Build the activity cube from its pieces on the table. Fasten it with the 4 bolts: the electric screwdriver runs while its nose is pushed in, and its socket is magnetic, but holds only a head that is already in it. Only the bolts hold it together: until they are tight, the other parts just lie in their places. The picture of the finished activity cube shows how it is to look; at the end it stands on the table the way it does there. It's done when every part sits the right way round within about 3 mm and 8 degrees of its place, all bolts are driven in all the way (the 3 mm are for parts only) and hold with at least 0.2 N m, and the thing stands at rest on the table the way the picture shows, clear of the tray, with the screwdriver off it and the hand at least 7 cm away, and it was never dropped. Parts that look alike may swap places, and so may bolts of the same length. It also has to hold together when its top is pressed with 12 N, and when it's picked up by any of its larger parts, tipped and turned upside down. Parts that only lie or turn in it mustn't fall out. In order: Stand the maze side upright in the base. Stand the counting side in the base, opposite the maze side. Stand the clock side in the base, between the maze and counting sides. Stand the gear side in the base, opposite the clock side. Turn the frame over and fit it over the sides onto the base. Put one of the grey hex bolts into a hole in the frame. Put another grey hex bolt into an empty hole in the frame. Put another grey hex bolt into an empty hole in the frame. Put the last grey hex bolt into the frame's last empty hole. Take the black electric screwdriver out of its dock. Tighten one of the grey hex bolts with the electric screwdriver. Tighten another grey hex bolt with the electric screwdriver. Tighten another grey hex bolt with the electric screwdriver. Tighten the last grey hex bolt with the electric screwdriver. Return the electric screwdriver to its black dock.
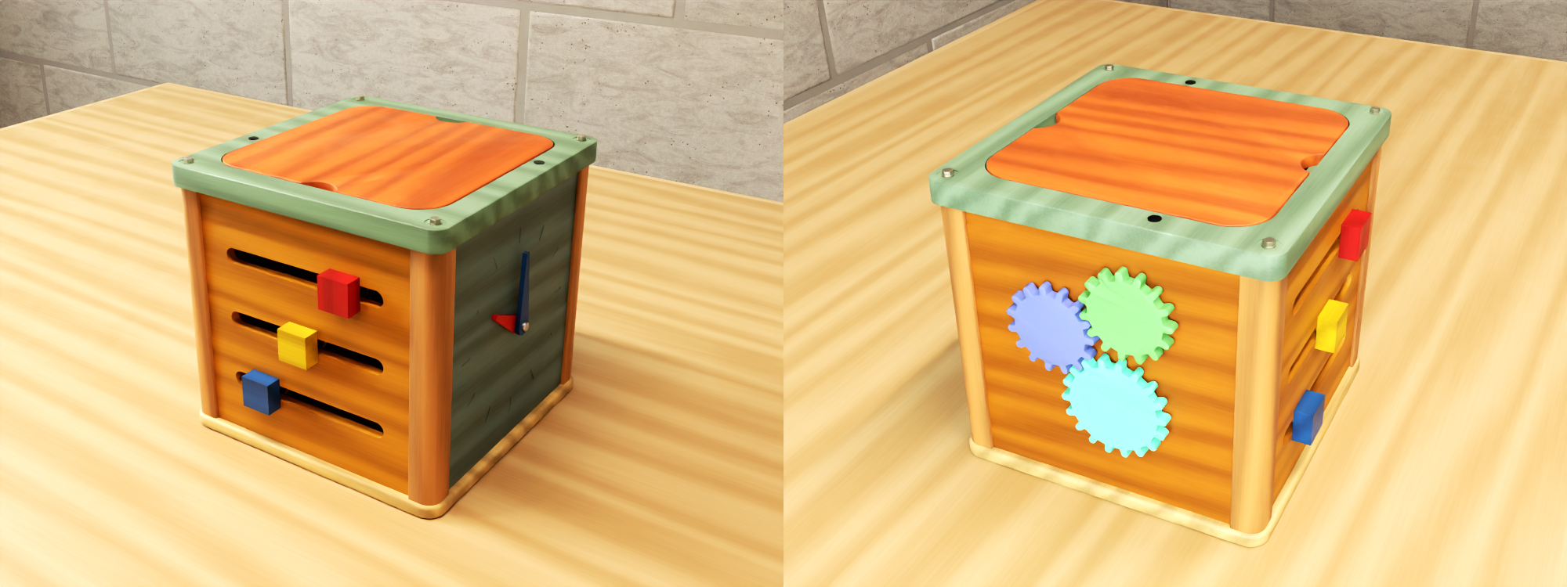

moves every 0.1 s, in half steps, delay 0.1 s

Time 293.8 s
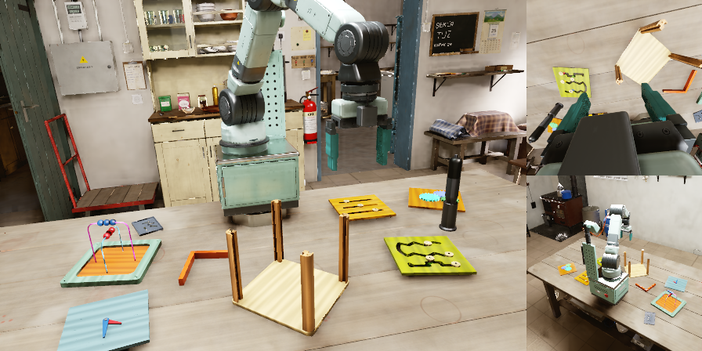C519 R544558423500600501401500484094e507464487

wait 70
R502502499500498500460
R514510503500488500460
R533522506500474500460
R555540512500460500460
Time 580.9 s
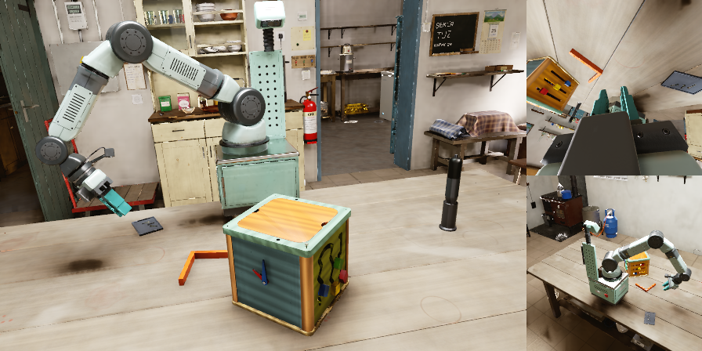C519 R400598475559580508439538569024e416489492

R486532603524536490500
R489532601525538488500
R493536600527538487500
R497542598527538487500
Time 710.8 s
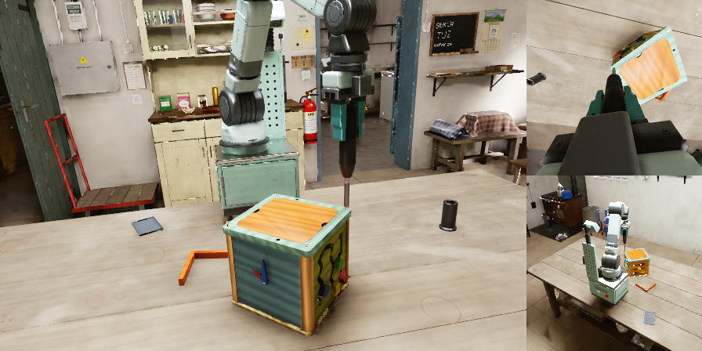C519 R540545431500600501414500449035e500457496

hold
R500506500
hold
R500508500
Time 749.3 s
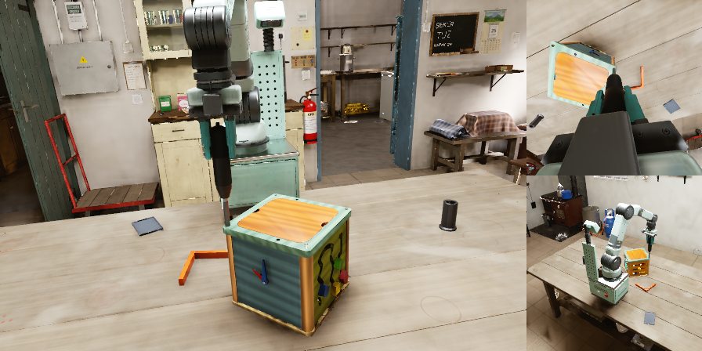C519 R476548420500600501400500503035e481456494

hold
hold
hold
R503510501
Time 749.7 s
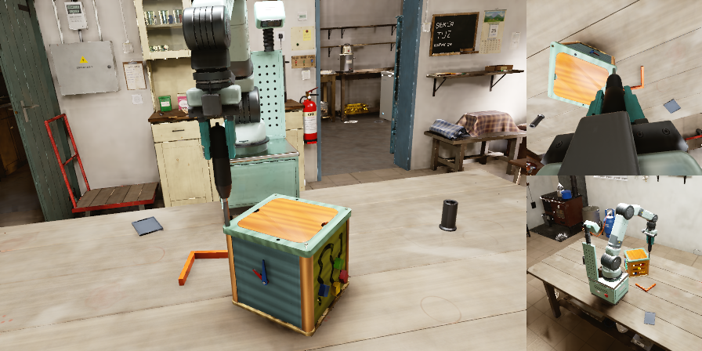C519 R476548420500600501400500504035e481456494

hold
hold
hold
hold
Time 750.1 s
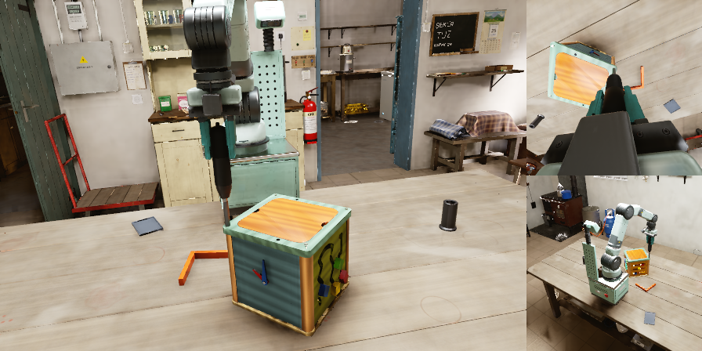C519 R476548420500600501400500504035e481456494

hold
R501506502
R501496502
R501490502
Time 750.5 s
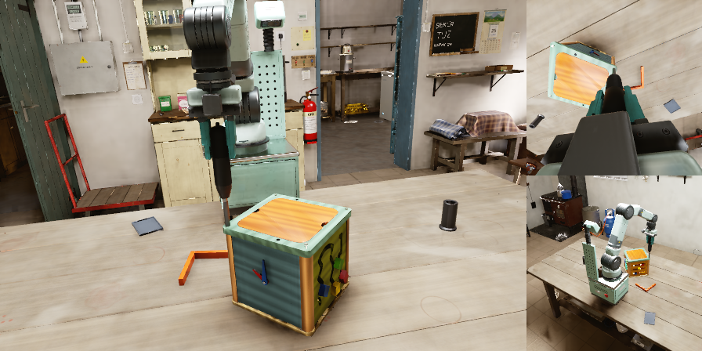C519 R476548420500600501400500504035e481456494

hold
hold
hold
hold
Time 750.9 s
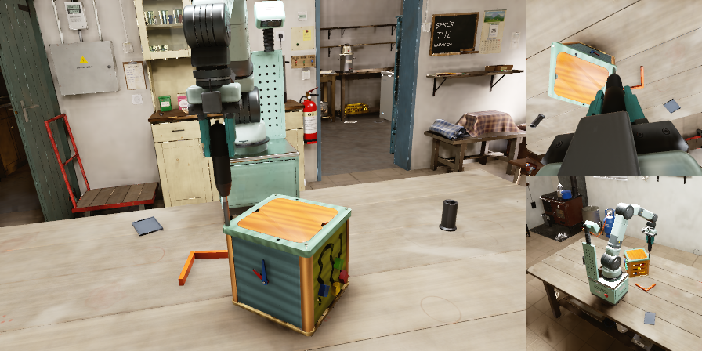C519 R476547420500600501400500504035e481456495

hold
R502500499
R502504499
R500508500
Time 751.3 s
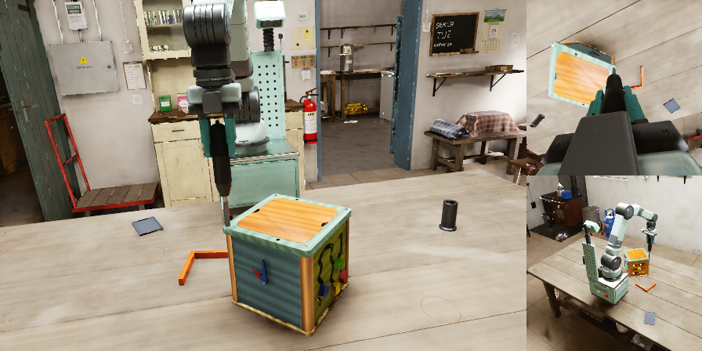C519 R476547420500600501400500504035e481456495

R500510500
hold
hold
hold
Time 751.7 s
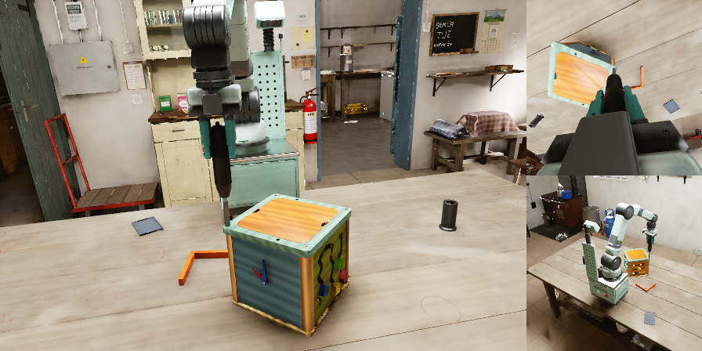C519 R476548420500600501400500503035e481456494

R501508502
hold
hold
hold
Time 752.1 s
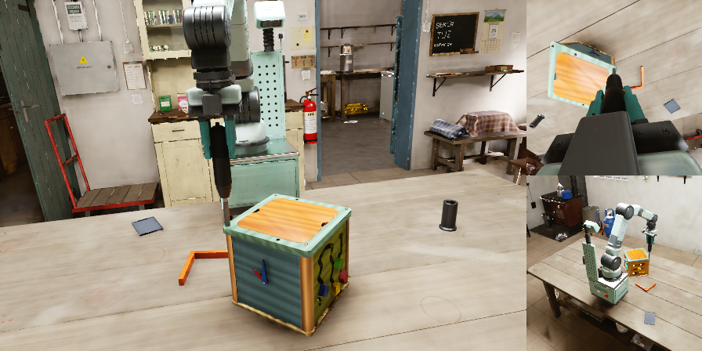C519 R476548420500600501400500504035e481456495

hold
hold
hold
hold
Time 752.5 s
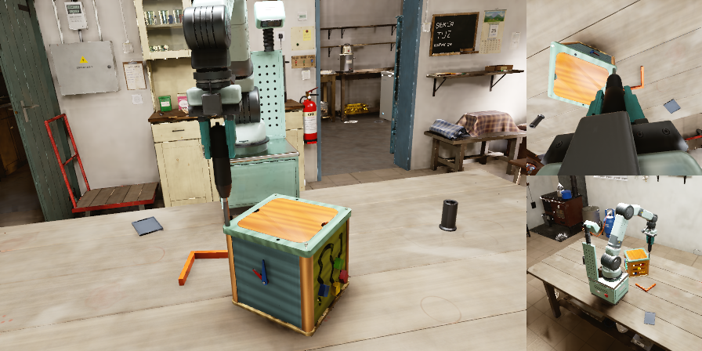C519 R476548420500600501400500504035e481456495

hold
hold
R502496499
R502480499
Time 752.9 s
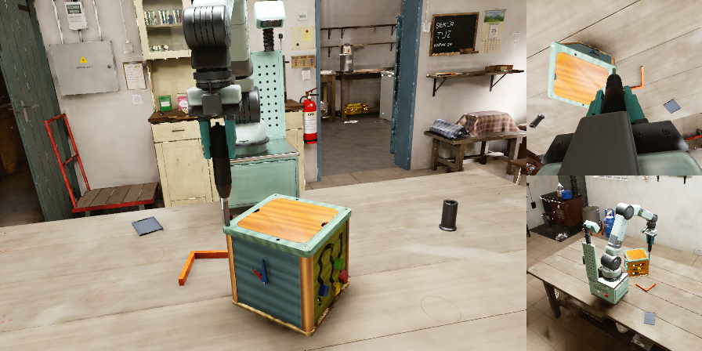C519 R476548420500600501400500504035e481456495

R511472491499496498500
R524466475499492498500
R537474463500490500500
R550480454500488500500
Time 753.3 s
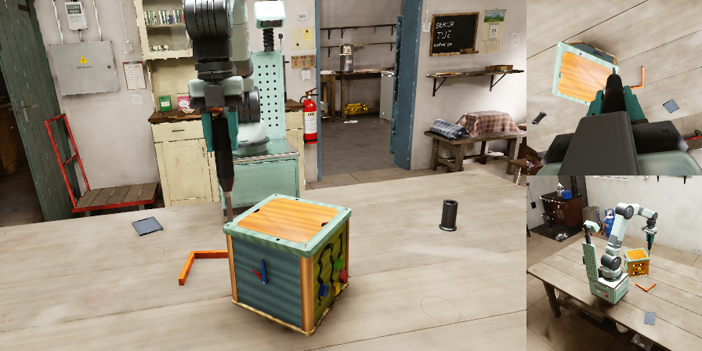C519 R478543418501600501400501501035e481456494

R560484452500488500500
R568486449500486500500
R577486445500486500500
R583488443500486500500
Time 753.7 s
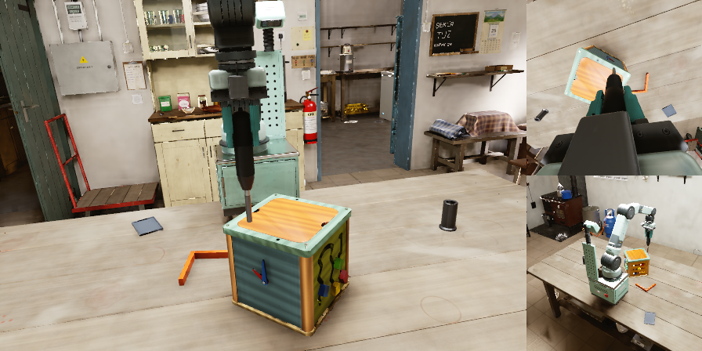C519 R490540408500600501400500492035e485460487

R583490445499486498500
R588494445499484498500
R573502457500486500500
R545512473500490500500
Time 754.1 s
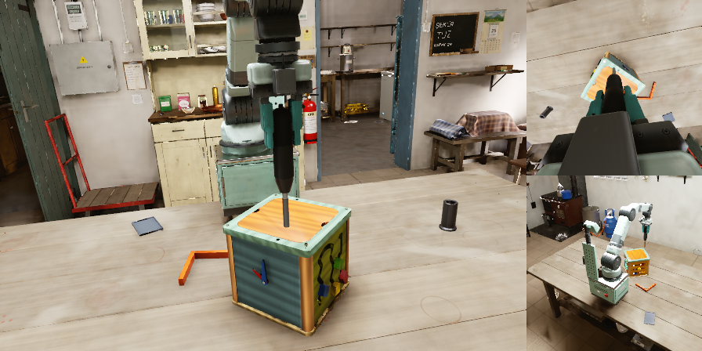C519 R507538396501600502402501482035e492469475

R523512487499494498500
hold
hold
R500498500
